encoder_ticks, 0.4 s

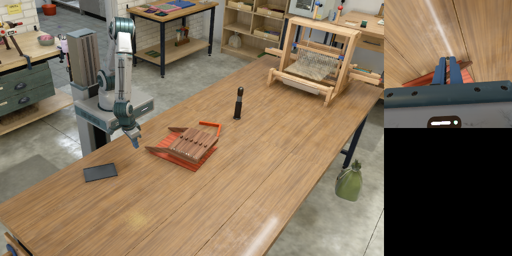R joints 14 27 -22 127 37 39 41, 404 -160 873, 5 23 -97, -96 28 1, 6. Torso joints 506. Base. Camera 1400 -1061 1863, -50 67 -55, 79 62 4
2207,2358,1803,3489,2467,2497,2515,6,506,0,0,2048

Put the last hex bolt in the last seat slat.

2104,2355,1801,3479,2354,2459,2521,0,506,0,0,2048
